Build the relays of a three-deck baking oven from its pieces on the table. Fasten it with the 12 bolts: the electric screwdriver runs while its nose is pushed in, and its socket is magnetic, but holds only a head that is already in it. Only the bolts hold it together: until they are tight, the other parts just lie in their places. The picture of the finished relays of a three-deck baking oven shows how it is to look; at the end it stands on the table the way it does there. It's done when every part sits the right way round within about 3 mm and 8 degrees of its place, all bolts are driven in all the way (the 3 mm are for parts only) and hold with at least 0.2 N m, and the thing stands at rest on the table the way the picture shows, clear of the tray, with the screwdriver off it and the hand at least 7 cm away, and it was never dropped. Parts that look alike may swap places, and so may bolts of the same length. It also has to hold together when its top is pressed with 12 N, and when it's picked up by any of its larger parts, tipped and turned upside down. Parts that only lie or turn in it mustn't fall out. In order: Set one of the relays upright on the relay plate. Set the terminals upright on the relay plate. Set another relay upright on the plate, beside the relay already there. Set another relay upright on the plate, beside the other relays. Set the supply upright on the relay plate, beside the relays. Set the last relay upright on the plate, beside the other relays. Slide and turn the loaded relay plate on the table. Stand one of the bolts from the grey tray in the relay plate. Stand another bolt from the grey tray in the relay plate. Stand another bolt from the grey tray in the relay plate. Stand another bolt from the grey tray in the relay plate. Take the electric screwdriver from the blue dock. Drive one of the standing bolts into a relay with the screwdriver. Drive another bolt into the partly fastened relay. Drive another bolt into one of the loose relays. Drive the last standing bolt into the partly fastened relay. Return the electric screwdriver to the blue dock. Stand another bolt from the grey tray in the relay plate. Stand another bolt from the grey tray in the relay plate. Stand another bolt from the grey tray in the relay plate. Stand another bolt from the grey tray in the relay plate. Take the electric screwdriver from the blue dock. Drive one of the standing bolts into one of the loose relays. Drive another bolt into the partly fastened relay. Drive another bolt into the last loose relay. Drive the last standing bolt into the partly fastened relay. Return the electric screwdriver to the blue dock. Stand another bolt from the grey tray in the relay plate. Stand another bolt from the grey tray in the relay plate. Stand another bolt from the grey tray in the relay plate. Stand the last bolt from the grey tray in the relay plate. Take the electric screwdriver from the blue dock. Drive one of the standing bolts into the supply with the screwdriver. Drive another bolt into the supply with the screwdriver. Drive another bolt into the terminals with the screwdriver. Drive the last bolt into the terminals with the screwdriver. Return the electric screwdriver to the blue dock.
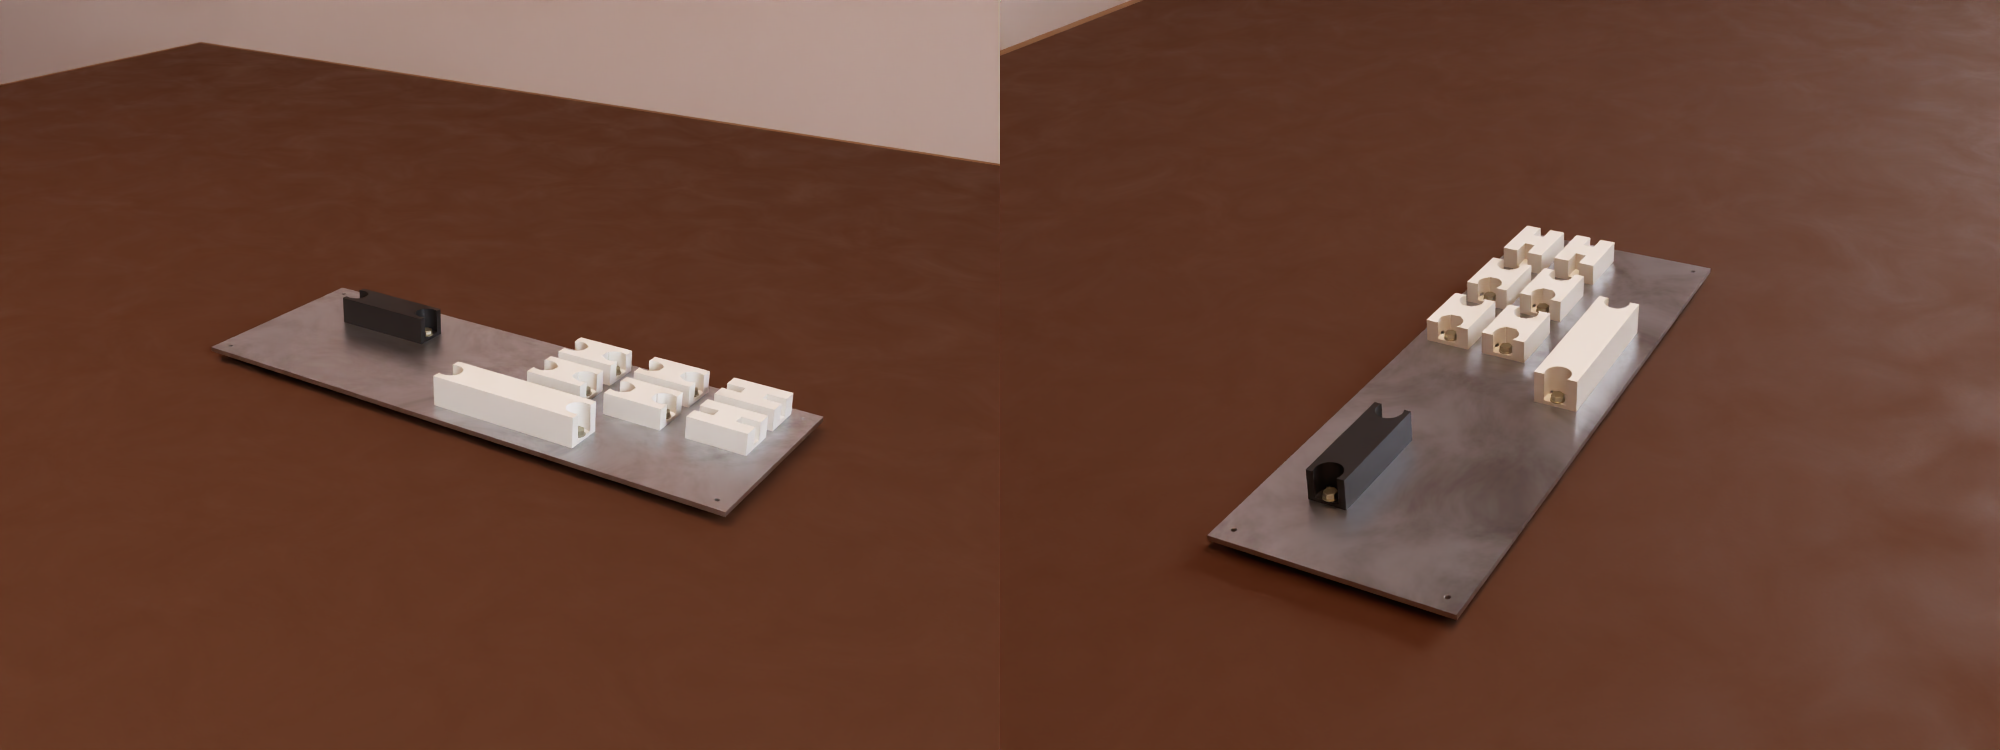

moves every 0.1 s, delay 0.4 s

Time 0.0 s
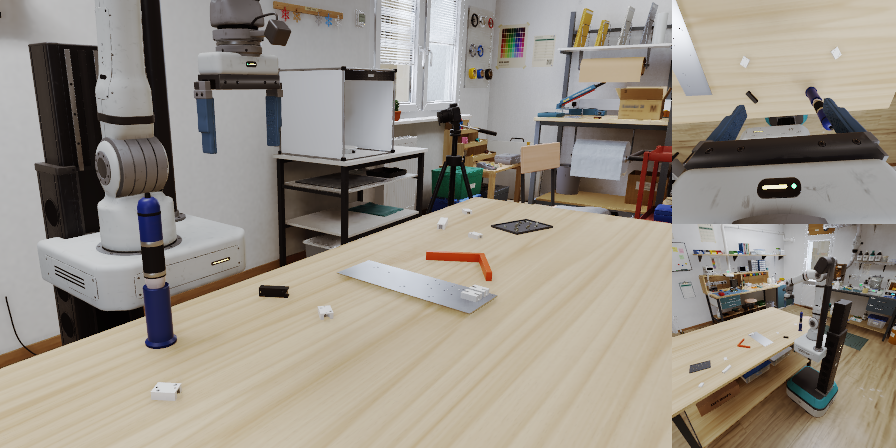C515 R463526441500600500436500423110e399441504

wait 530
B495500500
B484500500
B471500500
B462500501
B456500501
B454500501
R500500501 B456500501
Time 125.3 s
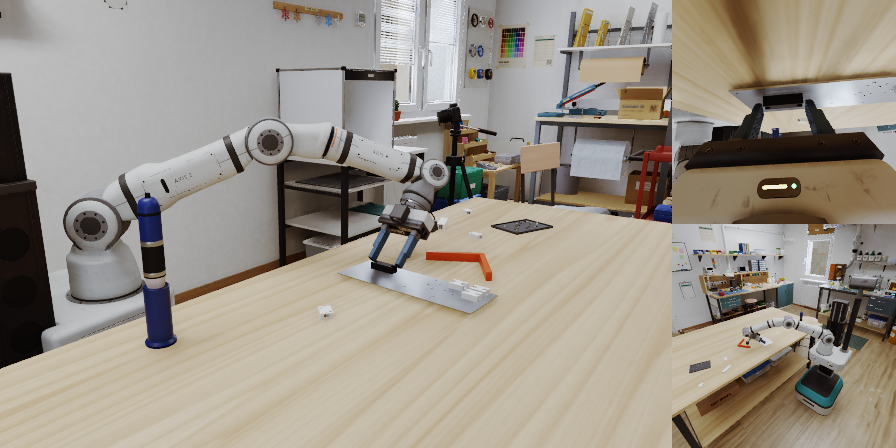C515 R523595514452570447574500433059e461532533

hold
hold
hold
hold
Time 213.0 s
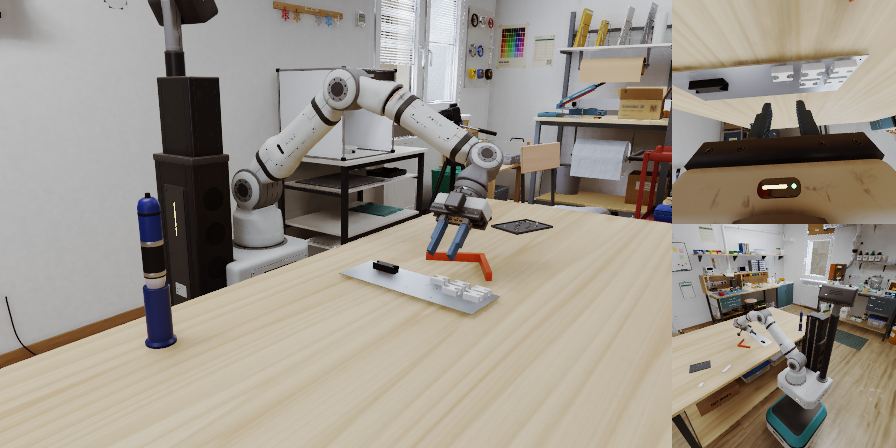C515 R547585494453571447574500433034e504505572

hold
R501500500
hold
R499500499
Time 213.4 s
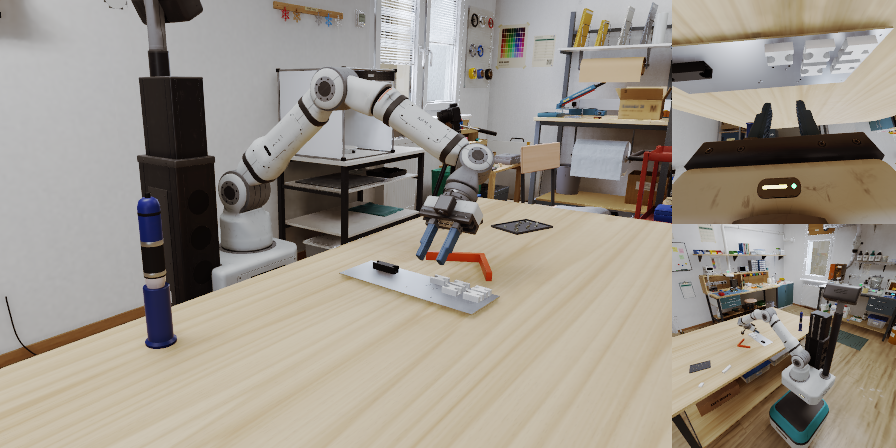C515 R542585487454571447575500434034e498505565

hold
hold
hold
hold
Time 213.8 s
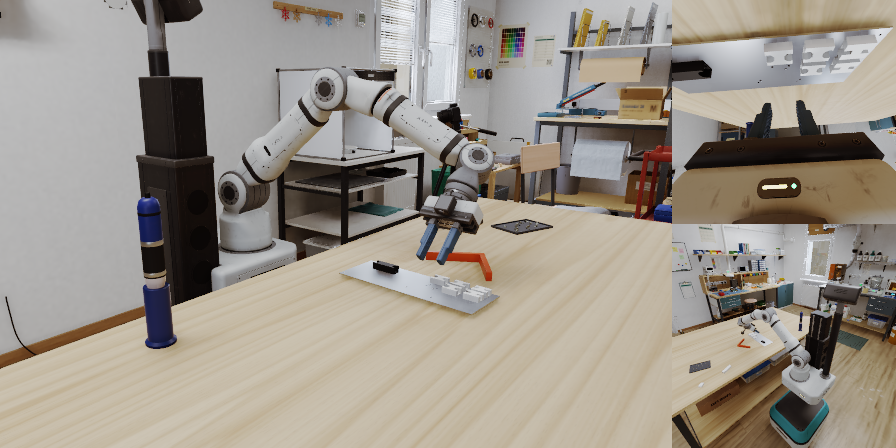C515 R542585487454571447575500434034e497505564

hold
B500500500
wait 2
R501500502500500499505
R502500507500501497500
R504500514500502494511
R506499524499503490500
R508499534499505486505
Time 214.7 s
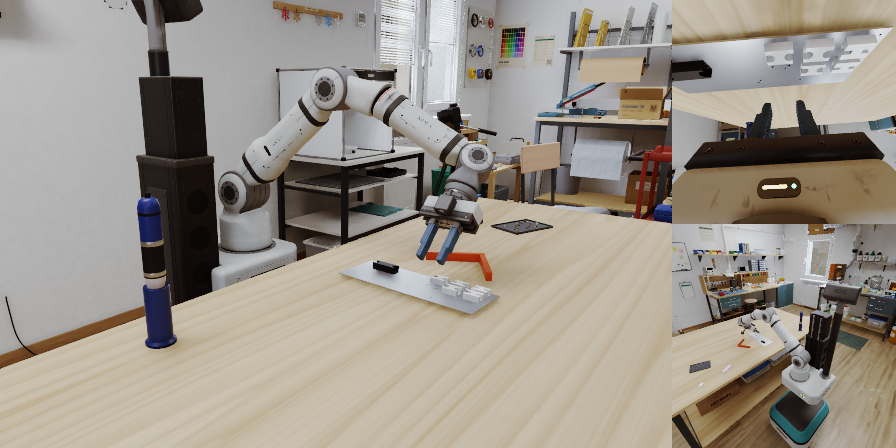C515 R542585487454571447575500434034e497505564

R511500545500506482500
R513502549501507480505
R513502551501508480500
R512503550501508480505
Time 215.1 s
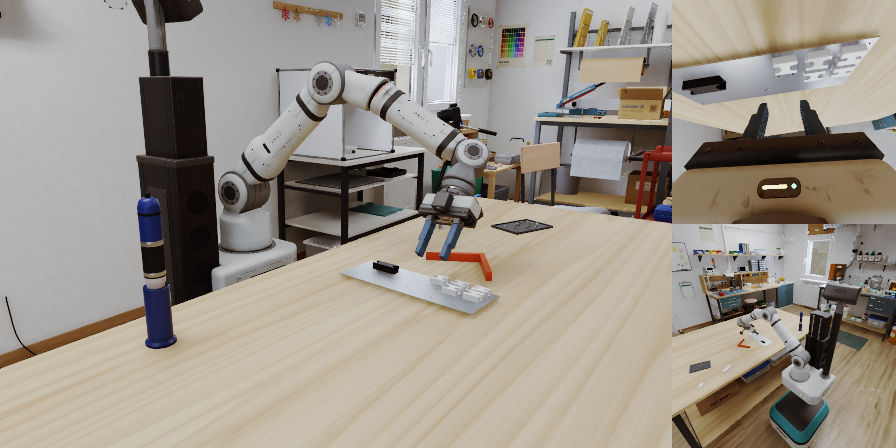C515 R544585495460575447572491431049e496502567

R512504550502508480500
R512503550503508480506
R514501549504509480500
R514500548504509480505
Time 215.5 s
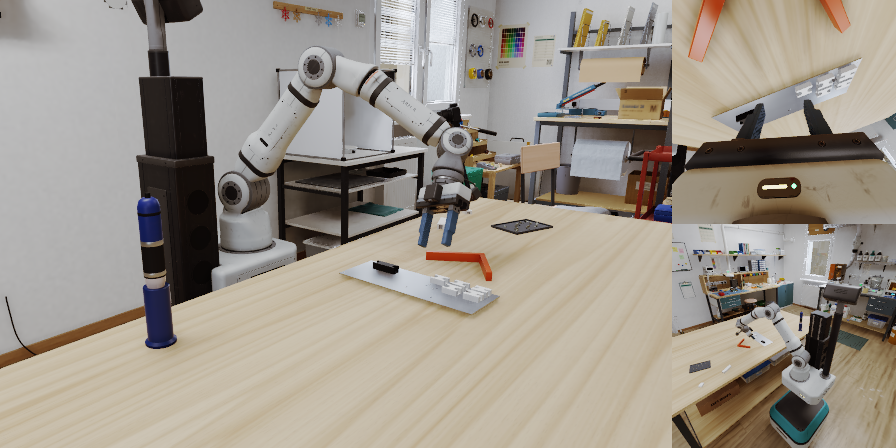C515 R549586515477584451559472424059e489493577

R514501547505509480500
R513501548505508480505
R513500549506508481500
R513500551507509481505
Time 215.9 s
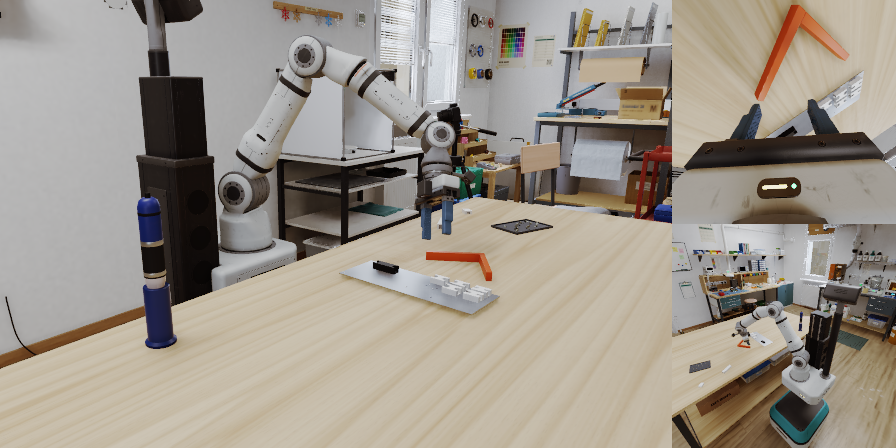C515 R555586536496589455539460417070e483486587

R513501551507509481500
R512502551508508481506
R513502551508508481500
R513503551509508481505
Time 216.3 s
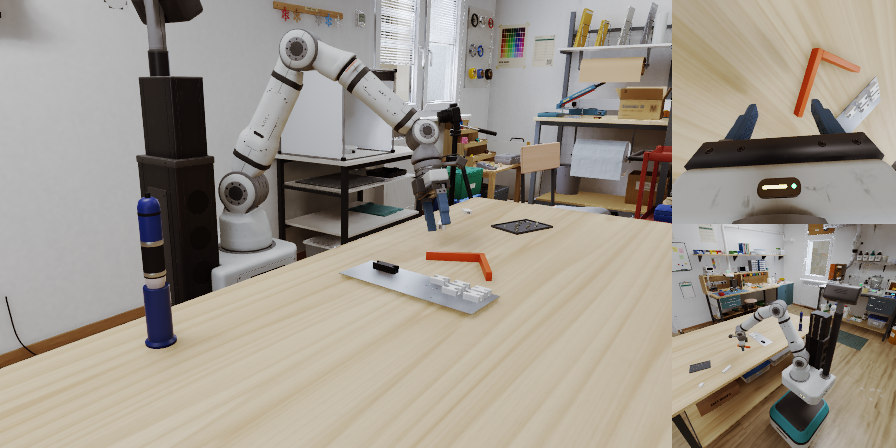C515 R561587556517590460516458411080e476482595

R513504552510508482500
R512505551510508482505
R512504550510508483500
R512503548511507483500
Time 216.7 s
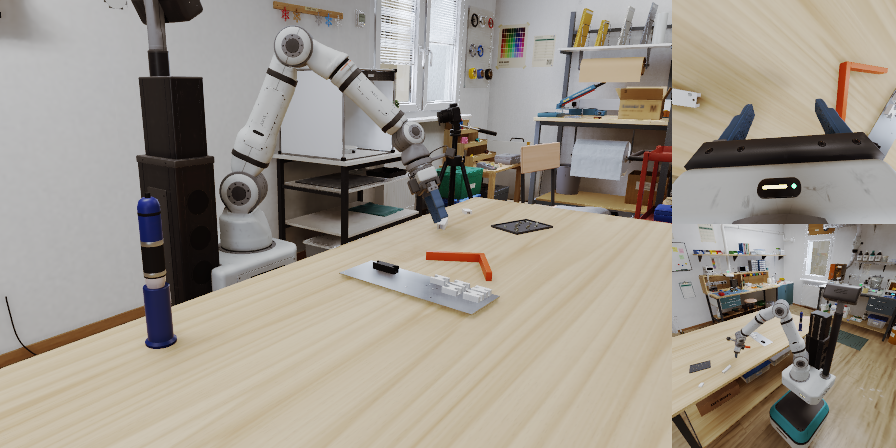C515 R566587578537586466494466406091e472479601

R512504543511506484500
R509506536509505487500
R507508527507504490500
R505508518505503493500
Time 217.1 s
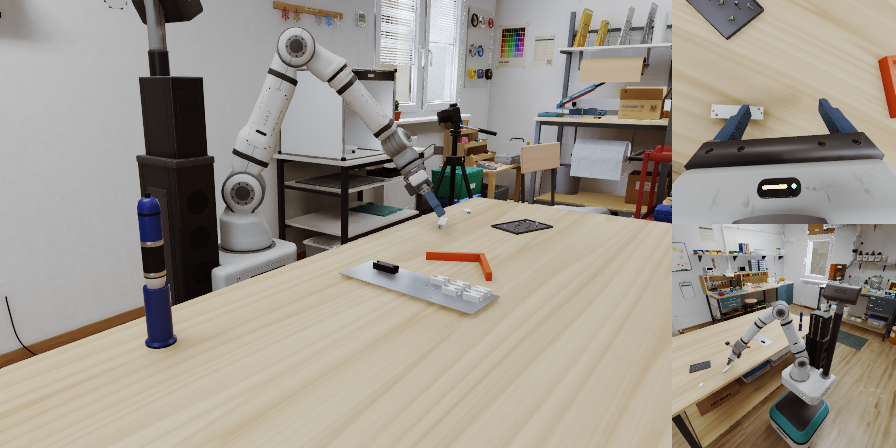C515 R572589599554579472476482404097e471479607

R502508508
R501506502501500499500
hold
hold
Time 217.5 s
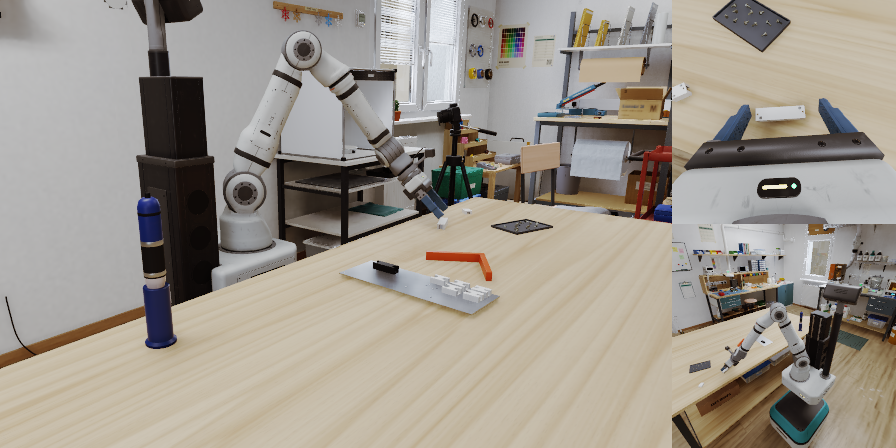C515 R575592613566571476468498405097e475481613

hold
hold
hold
hold
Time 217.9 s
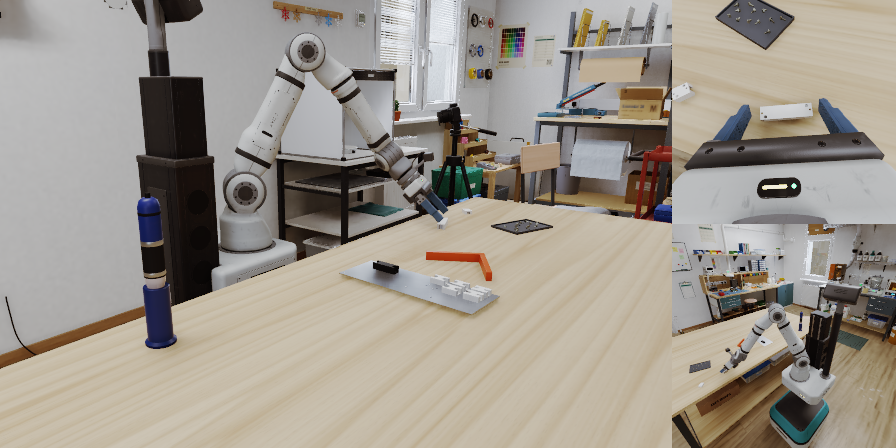C515 R576594614567571477468500405097e477482614

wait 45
R500501500
R499502499
R499504499
R500506499
R500508500
R499508500
R498506501
R499505501
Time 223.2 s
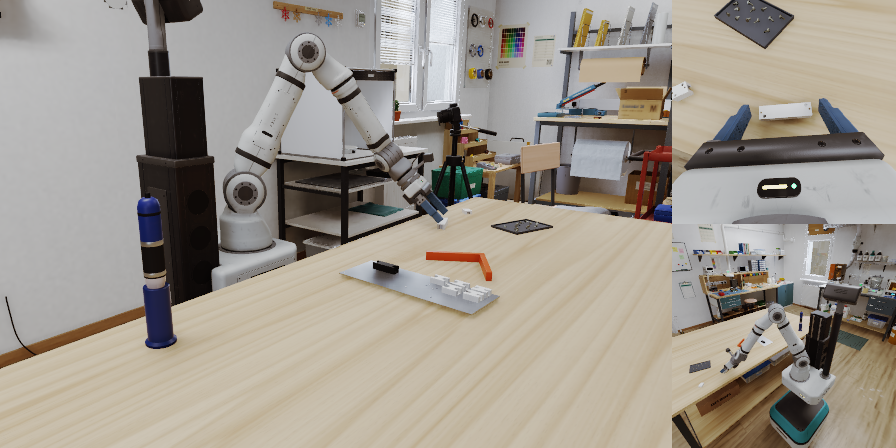C515 R575595614567571477468500405097e477482614

hold
R500502500
hold
R500500500500500500493
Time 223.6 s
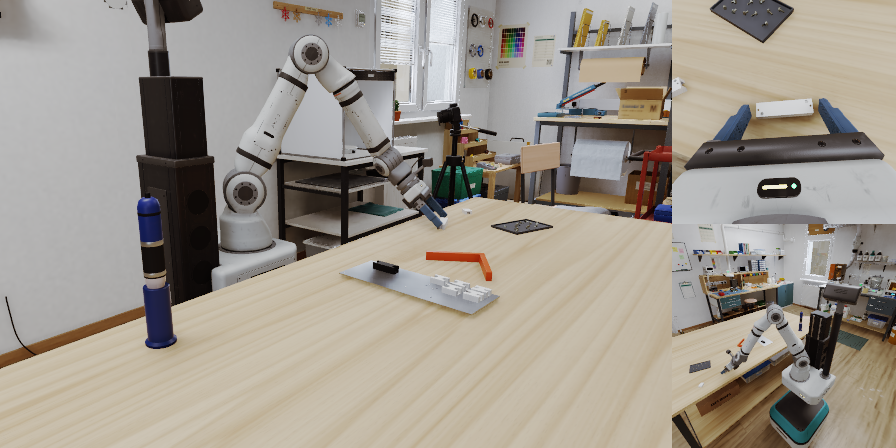C515 R575598614567571477468500405097e479483614

hold
hold
hold
R500500500500500500493
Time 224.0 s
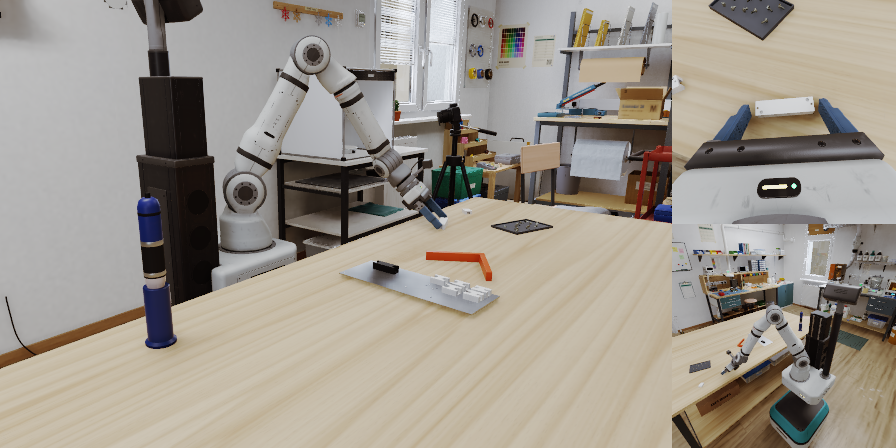C515 R575599614567571477468500405097e480484615

hold
R500500500500500500493
hold
hold
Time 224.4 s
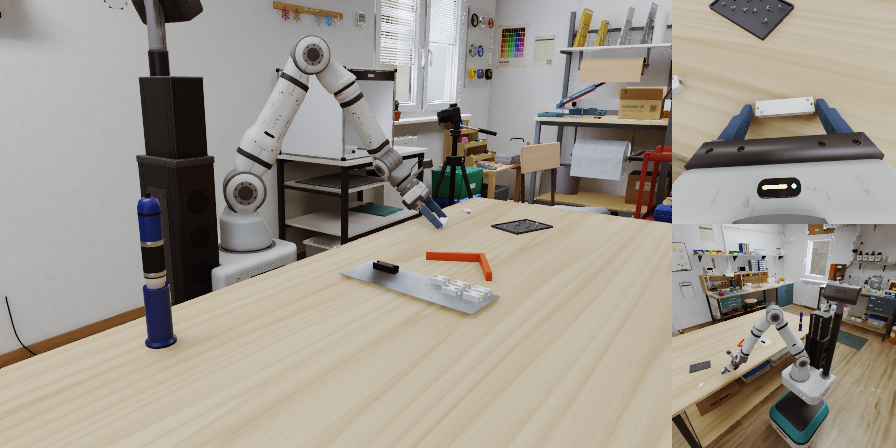C515 R575599614567571477468500405090e480484615

hold
R500500500500500500493
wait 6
R500499500
R500498500
R500496499501500502500
R500494499501500504500
R500494499502500507500
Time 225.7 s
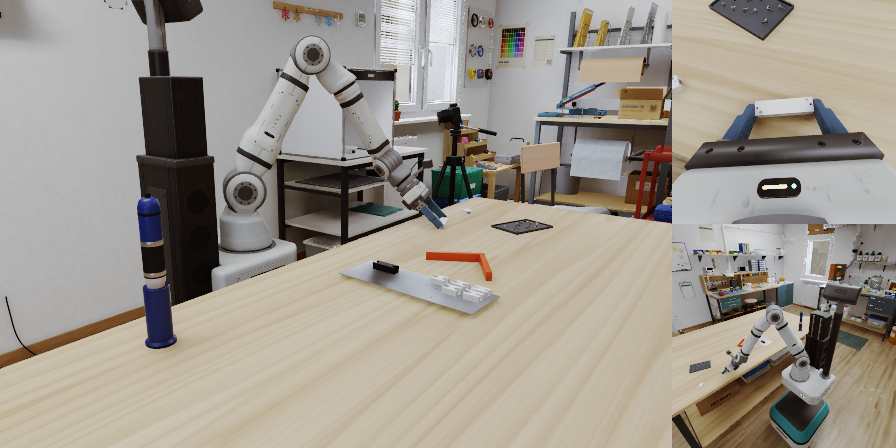C515 R575599614567571477468500405081e480484615

R500496500503500510500
R500496500504500512500
R500497500504500512500
R500498500504500513500
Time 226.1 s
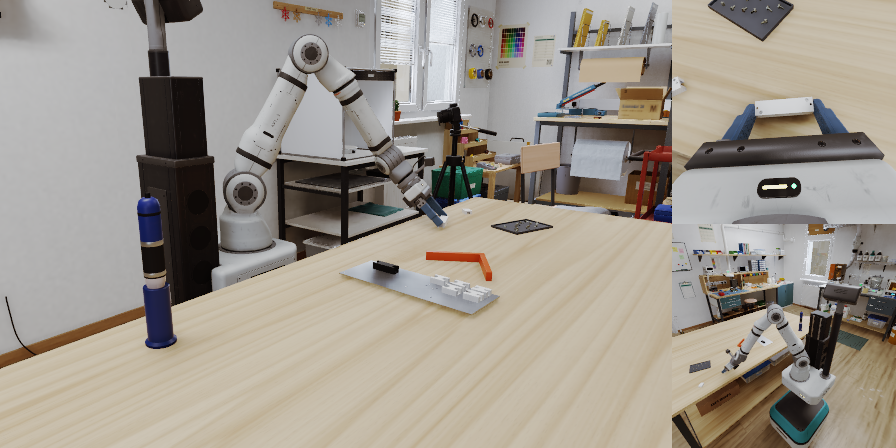C515 R575597614564573478468500405081e479483614

R500500500505500513500
R500500501505499513500
R500500500505500516500
R501500500507500522500
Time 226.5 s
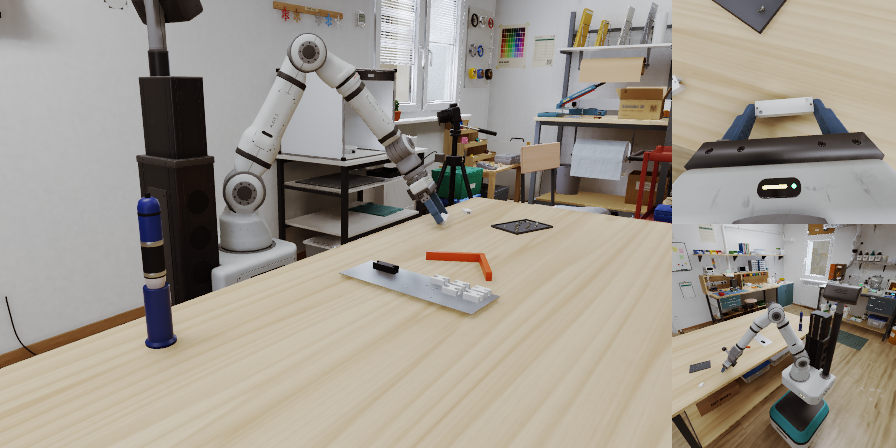C515 R575596613551584482467500405081e478483612

R502501500509500527500
R501500500510499528500
R500500500510499528500
R499500501510500528500
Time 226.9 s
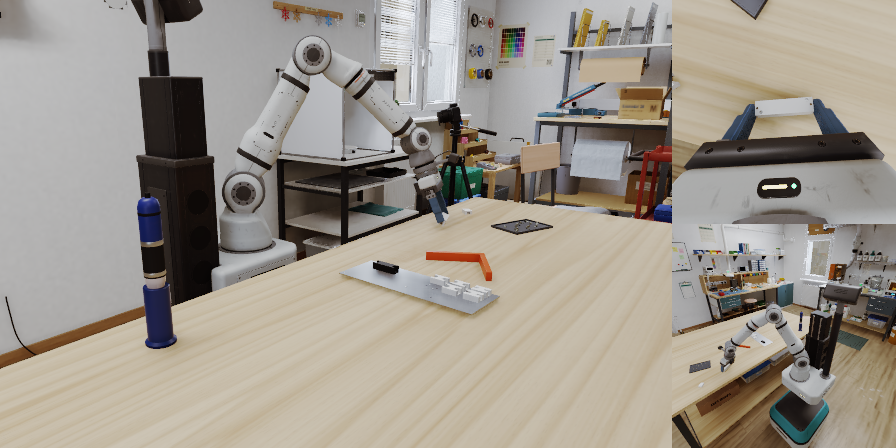C515 R575596614532594489467500406081e482484611

R500501500509500529500
R500501500509500529500
R500501499509500528500
R499502499508500527500
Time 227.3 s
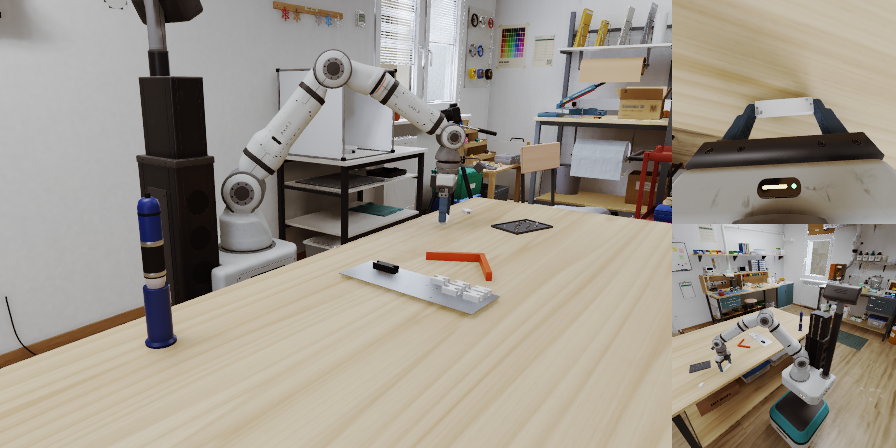C515 R576595614493600503468501405081e495493608

R499503499507500524500
R500504499506500519500
R500504499504500513500
R499505499502500508500
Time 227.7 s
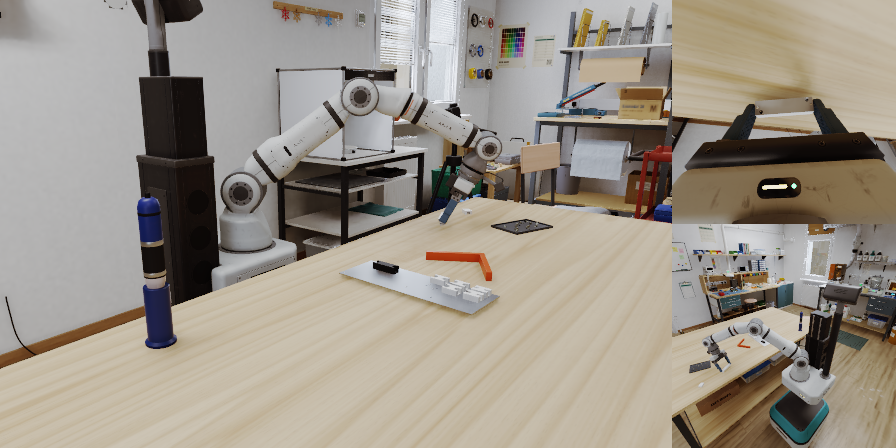C515 R576595614454587516468501405081e513510605

R499505499
R499504500
R499503500499501500517
hold
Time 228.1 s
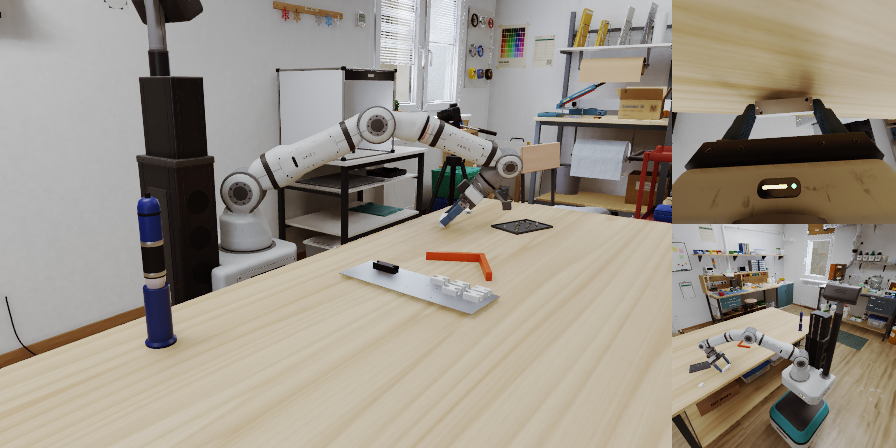C515 R576597613435572522469501405081e524528602

R500500500500500500500
hold
hold
hold
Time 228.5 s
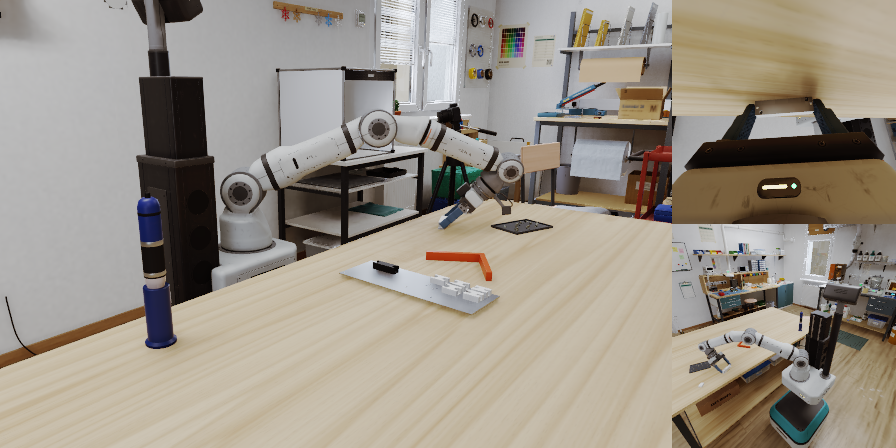C515 R576599613433571523468500405084e525530602

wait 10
R500498500
R500495500
R498491500
R495486501499500499500
R490482503499500497500
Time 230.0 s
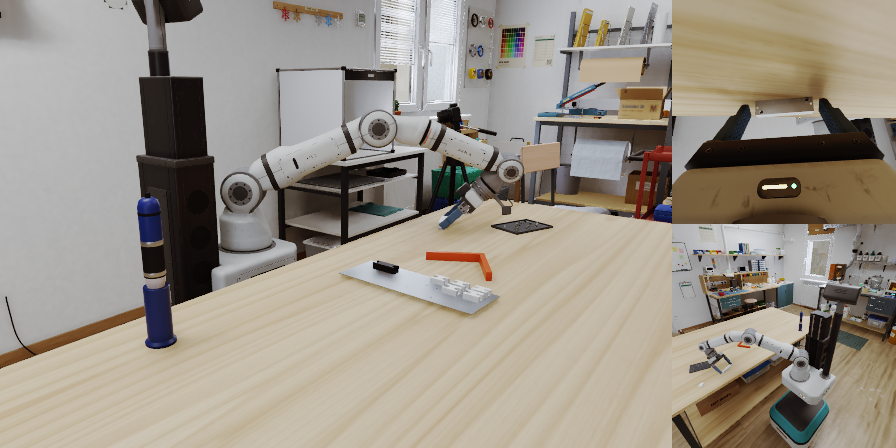C515 R576599614433571523468501405098e525530602

R481480507498500494500
R471481510497500491500
R461483511497500489500
R456487512496500488500
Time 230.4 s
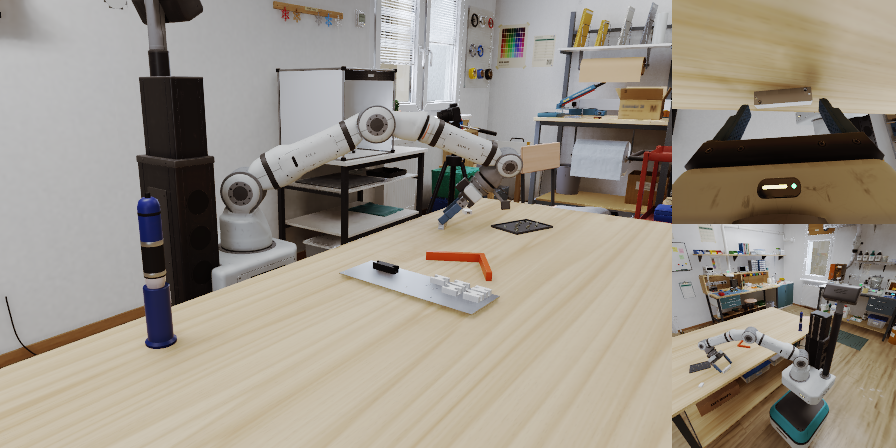C515 R574594614434572522468500405098e524528602

R453490513496500487500
R453491514495500486500
R457491513495500485500
R464491510494500482500
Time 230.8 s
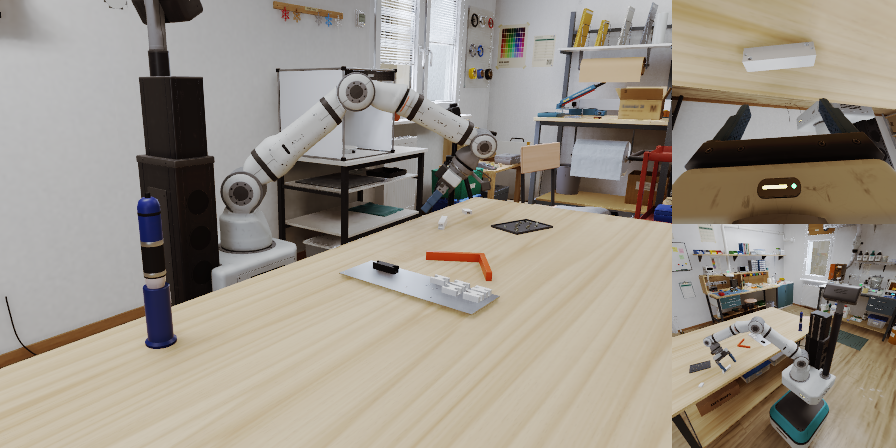C515 R561587618444581520468501405098e511507605

R474492505493500479500
R483493500492500476500
R491494496491500473500
R496495493490500471500
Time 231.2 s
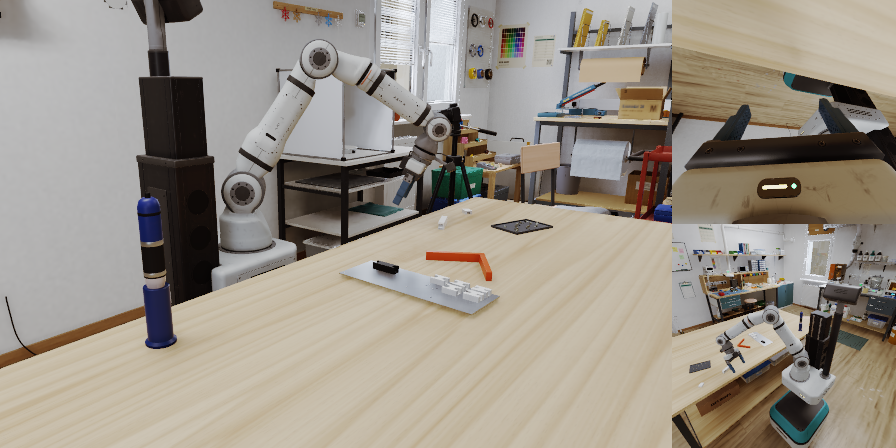C515 R543584624463592513468501405098e486487608

R498496490490500471500
R504498489491500473500
R514499487492500475500
R526502485493500478500
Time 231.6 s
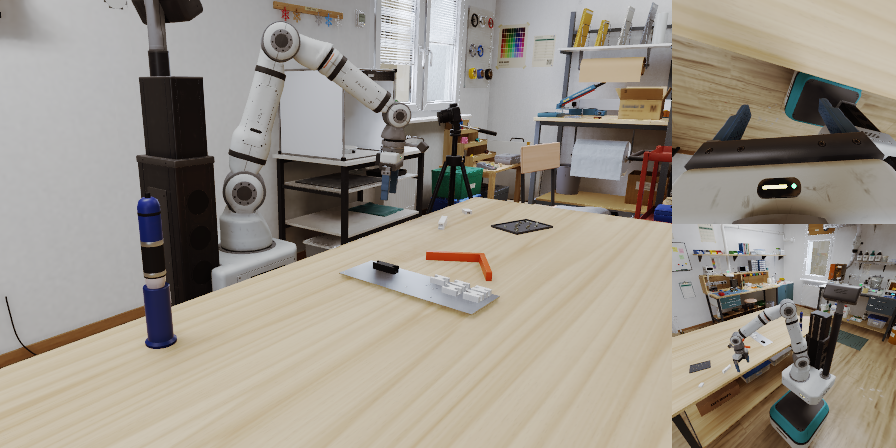C515 R536581623499600501468500405098e461476609

R537505482494500481500
R544508478495500484500
R546508476495500486500
R544508476495500487500
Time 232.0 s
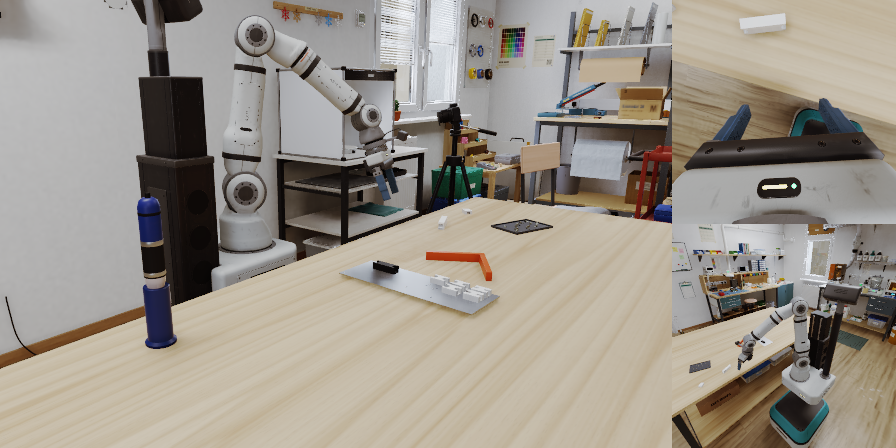C515 R539581618536593488468500405098e445473607

R540509478495500488500
R535511480496500489500
R527512484497501491500
R518512489498501494500
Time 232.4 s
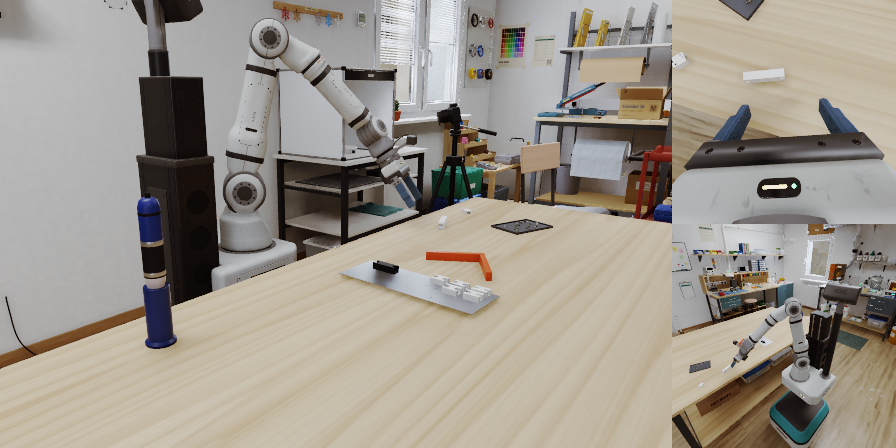C515 R557584609555581482468500405098e454474608

R509509494
R503506497499500498500
R500503499
hold
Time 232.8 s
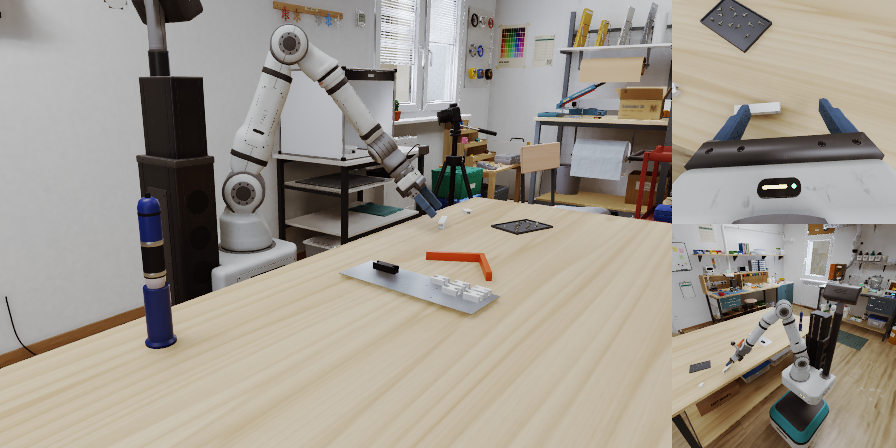C515 R569589602565572478468500405098e467478608

hold
hold
hold
hold
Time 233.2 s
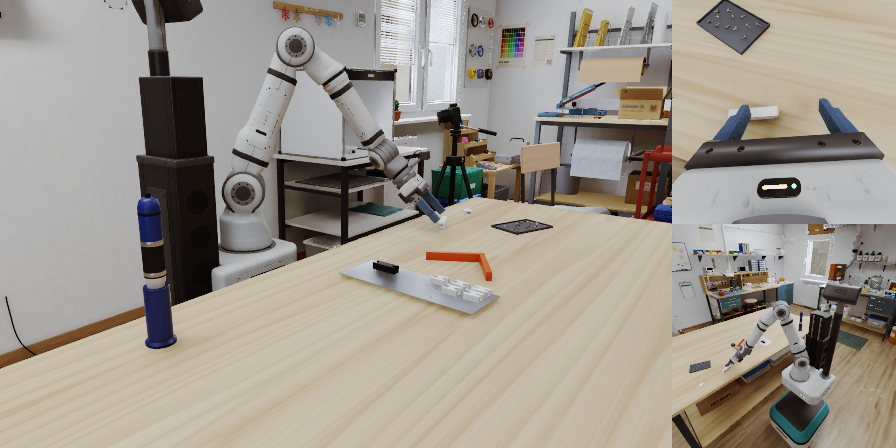C515 R570591601567571477468500405098e471479608

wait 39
R501500501
R501501504
R503501509
R505500515
R507501518
R507504521
R507506519
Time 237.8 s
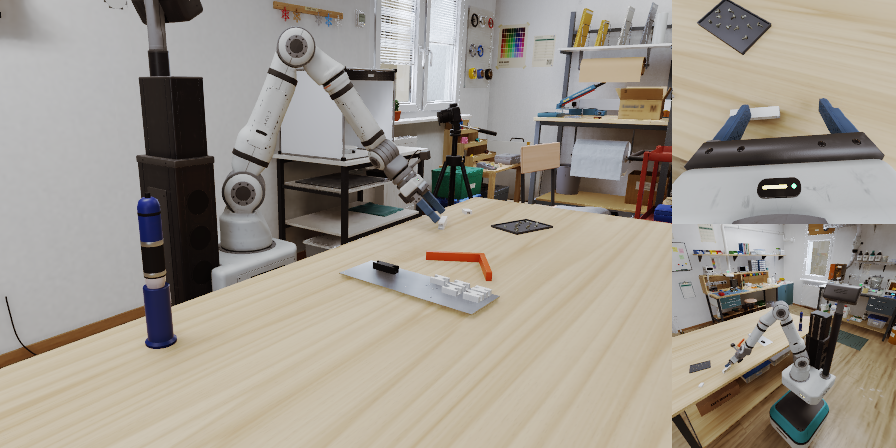C515 R571592602567571477468500405098e471479608

R505506515
R503508509
R501509505
R500509502
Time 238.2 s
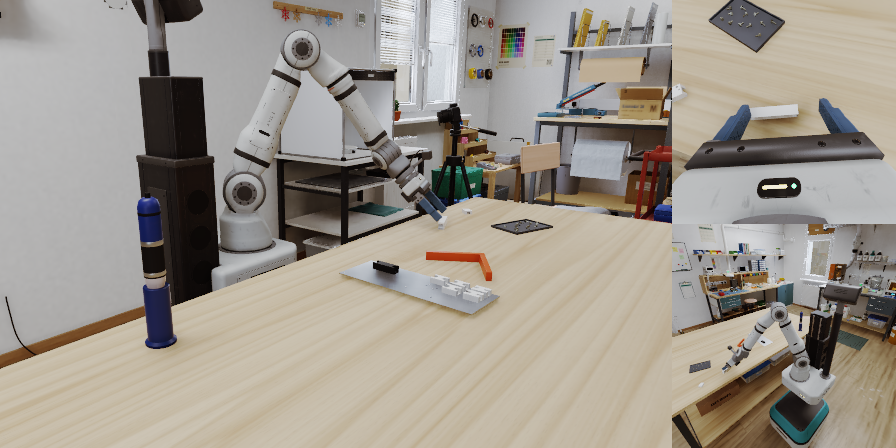C515 R574593610567571477468500405098e474481611

R499509500
R499507499
R499505499
R499503499
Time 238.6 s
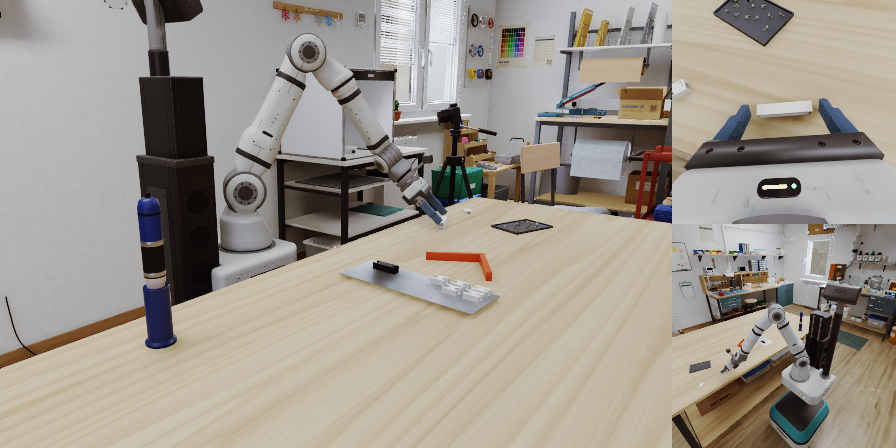C515 R575596614567571477468500405098e478482614

hold
hold
R500500500
R500500500501500500493
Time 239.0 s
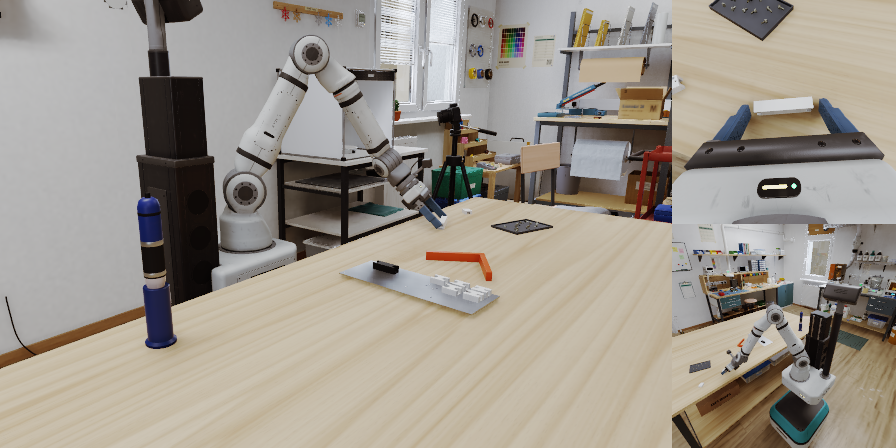C515 R575599614567571477468500405098e480484614

hold
R500500500500500500500
R500500500499500500493
hold
R500499500500500500493
hold
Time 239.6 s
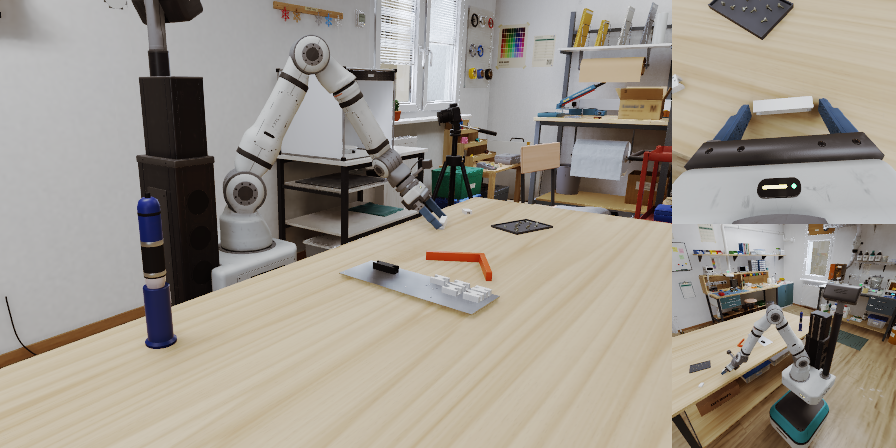C515 R575599614567571478468501405092e480484614

R500500500500500500493
hold
hold
hold
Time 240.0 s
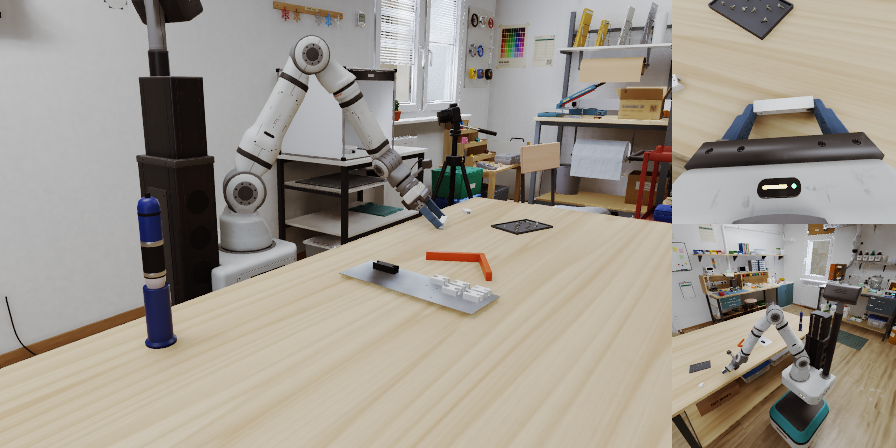C515 R575599614567571477468500405081e480484614

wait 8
R500499500
R500496500
R500492500
R500487497500500501500
R499483493499500502500
R496479486497498504500
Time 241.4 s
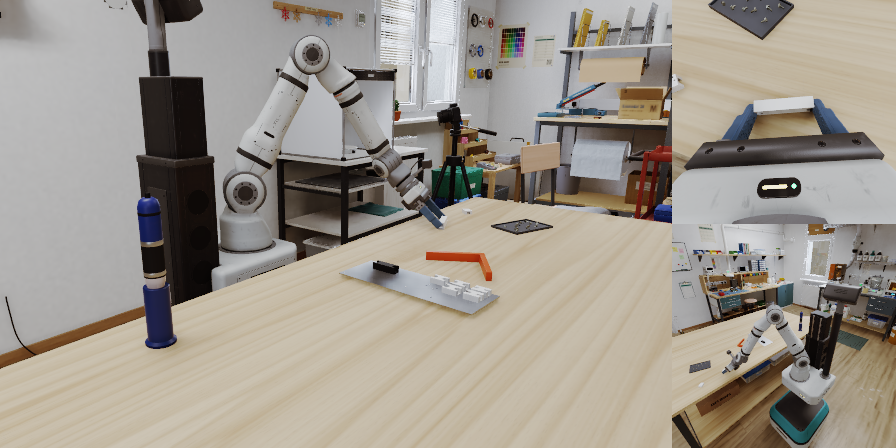C515 R575599614567571477468500405081e480484614

R493479479495497507500
R491482469493496511500
R490486462492495513500
R489488457491494515500
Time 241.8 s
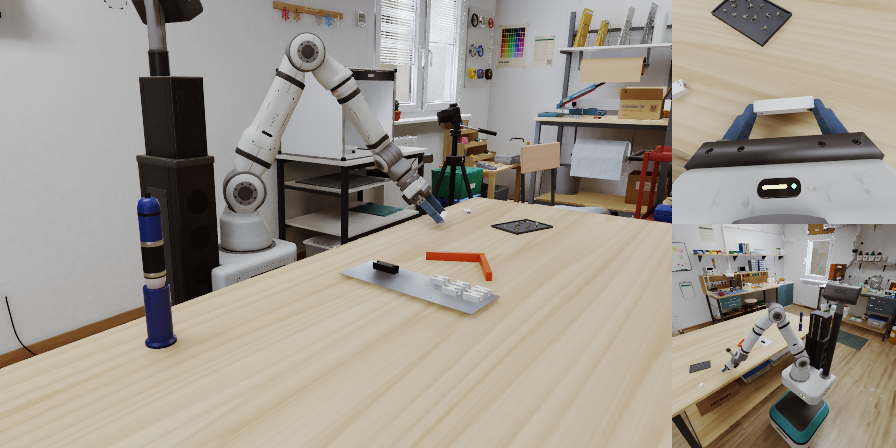C515 R574594612566572477468499405081e476482613

R487488455490494516500
R486490453491493517500
R485491451491492518500
R484493450491492518500
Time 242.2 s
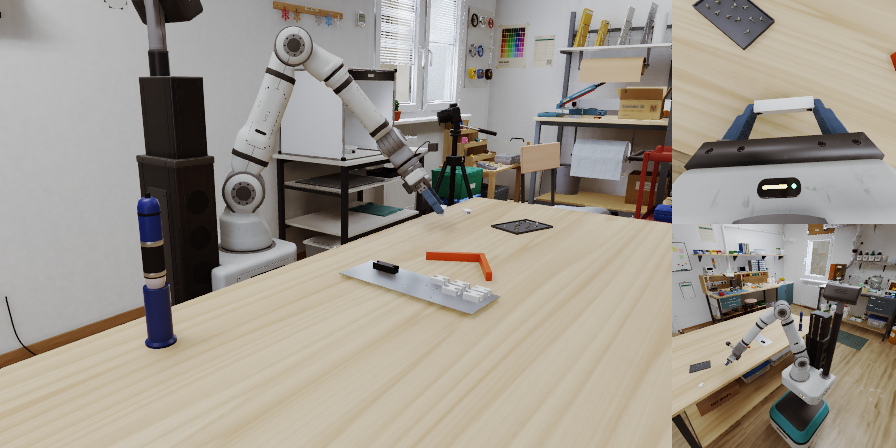C515 R571587600557578474475487404081e469478608

R484495451491492518500
R484497450492492519500
R484498449493492519500
R484498449493492519500
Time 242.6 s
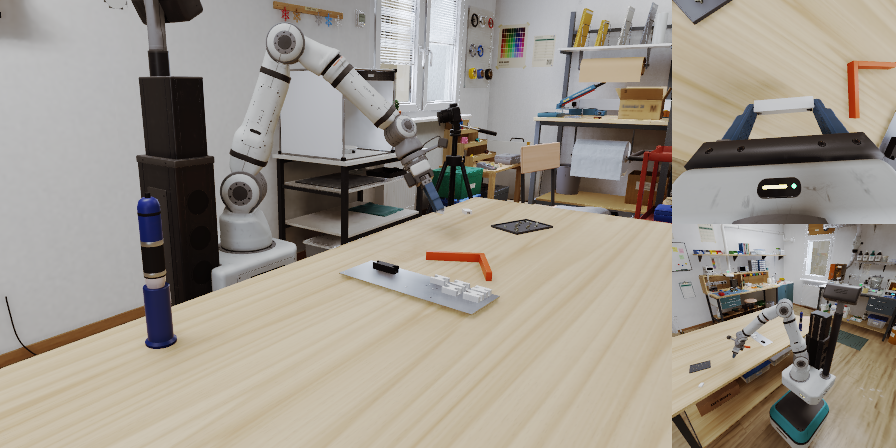C515 R565582581540586469490471405081e466477603

R485498449493491519500
R487499450494491519500
R488500450495492519500
R487501451495492519500
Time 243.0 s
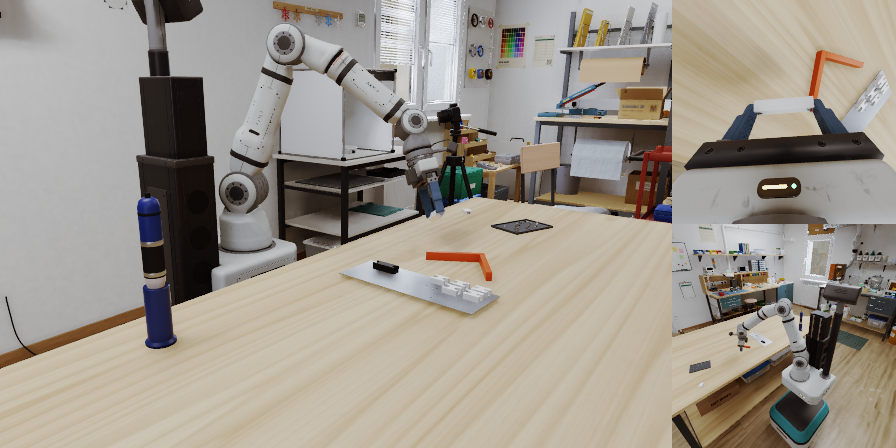C515 R558581560521591463510461409081e468478597

R486501451496492519500
R485500451496492519500
R484500450497492520500
R486503451498492520500
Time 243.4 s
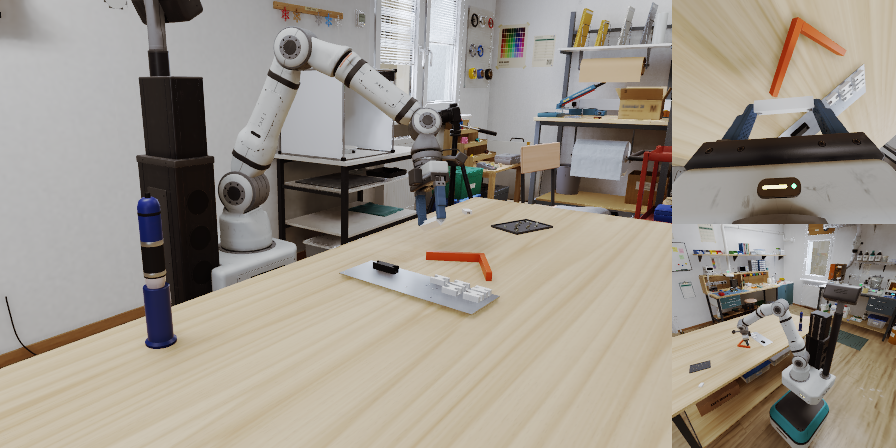C515 R552580539501591458532460414081e475482590

R489506451498492520500
R491507452498493519500
R490506452499493519500
R489508455500494518500
